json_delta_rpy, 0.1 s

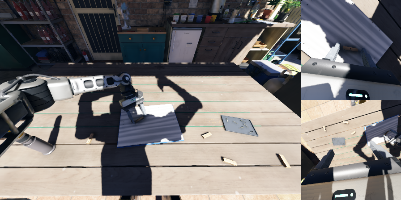R 281 -290 436, 0 0 -100, 0 100 0, 110. L 413 67 34, -43 -32 -84, -60 80 1, 64. Base. Head 1 47. Camera 120 2 485, 68 1 -73, 2 -100 0

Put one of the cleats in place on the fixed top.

{"left": {"position": {"x": -1.4, "y": -1.3, "z": 2.1}, "rotation": {"roll": 1.4, "pitch": -2.0, "yaw": 0.0}}}
